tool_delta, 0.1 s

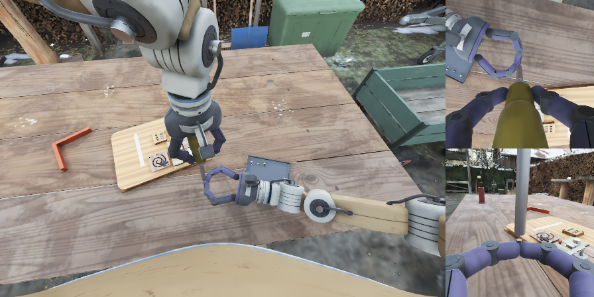R -54 487 207, -98 0 19, 19 0 98, 0, tips 0 -7 129, 0 6 131. L -49 343 203, -2 100 -2, -93 -2 -36, 22, tips 0 19 146, 0 -19 146. Base. Head 0 57. Camera 587, 0 84 54, 100 0 0

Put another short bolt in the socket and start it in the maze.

R500500500t500504496i500496498 L497499498500500519485t500470485i500543471 B500500500
